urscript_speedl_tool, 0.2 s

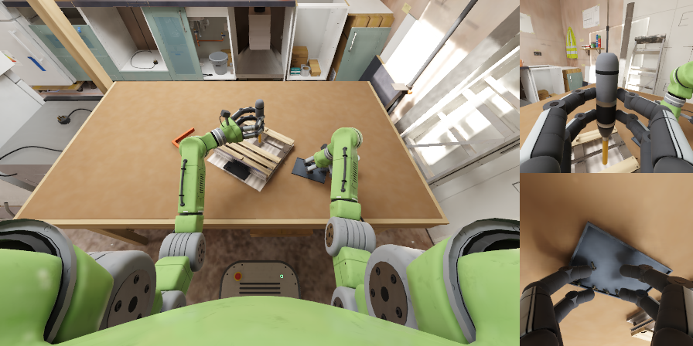R 250 681 449, -12 97 20, -98 -9 -19, 35, tips 18 -26 131, 18 25 131, -18 25 131, -18 -25 131. L -5 451 519, 82 -1 57, 57 0 -82, 23, tips 18 20 145, 18 -19 145, -18 -19 146, -18 20 146. Base. Head 0 58. Camera 1454, 0 85 53, 100 0 0

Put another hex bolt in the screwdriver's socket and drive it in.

speedl(in_tool([-0.014, -0.005, -0.060, 0.00, 0.00, 0.00]), a=5) # right
rq_move(187) # right
set_thumb([0.000, 0.000, 0.000]) # right
set_index([0.000, 0.000, 0.000]) # right
set_middle([0.000, 0.000, 0.000]) # right
set_ring([0.000, 0.000, 0.000]) # right
speedl(in_tool([0.000, 0.000, 0.000, 0.00, 0.00, 0.00]), a=5) # left
rq_move(239) # left
set_thumb([0.000, 0.000, 0.000]) # left
set_index([0.000, 0.000, 0.000]) # left
set_middle([0.000, 0.000, 0.000]) # left
set_ring([0.000, 0.000, 0.000]) # left
set_base([0.000, 0.000, 0.00])
set_head([0.00, 0.00])
